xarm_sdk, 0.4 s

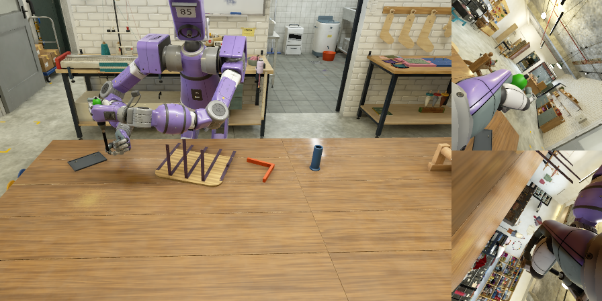R 518 -236 903, 94 -33 0, 33 94 8, 0, tips 17 38 106, 19 50 108, 7 45 63, -11 44 56. L 468 -289 1094, -64 -77 2, -77 64 -2, 0, tips 35 -65 102, 21 -39 66, 6 -38 66, -10 -35 60. Base. Camera 1486 408 1547, -85 -15 -50, -18 98 2
right.set_servo_cartesian([517.7, -236.2, 903.3, 92.2, 85.6, 72.8])
right.set_gripper_position(0)
right.move_thumb(17.3, 38.4, 106.2)
right.move_index(19.2, 50.4, 108.1)
right.move_middle(6.8, 45.4, 62.9)
right.move_ring(-10.7, 43.6, 55.5)
left.set_servo_cartesian([468.5, -289.3, 1094.2, -46.1, -88.2, 96.3])
left.set_gripper_position(0)
left.move_thumb(34.9, -64.6, 102.4)
left.move_index(20.7, -38.9, 66.2)
left.move_middle(5.5, -38.1, 66.0)
left.move_ring(-9.8, -35.4, 59.8)
base.move(0.0, 0.0, 0.0)

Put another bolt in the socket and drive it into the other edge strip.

right.set_servo_cartesian([518.8, -237.3, 908.2, 87.9, 85.6, 68.5])
right.set_gripper_position(5)
right.move_thumb(19.1, 48.7, 100.7)
right.move_index(21.7, 39.9, 99.7)
right.move_middle(6.8, 45.4, 62.8)
left.set_servo_cartesian([468.3, -289.2, 1094.5, -53.9, -88.4, 104.1])
left.move_thumb(34.3, -65.7, 101.7)
left.move_index(22.0, -47.0, 57.2)
left.move_middle(5.2, -45.9, 59.7)
left.move_ring(-10.4, -44.4, 53.8)
base.move(-0.1, 0.2, 0.0)
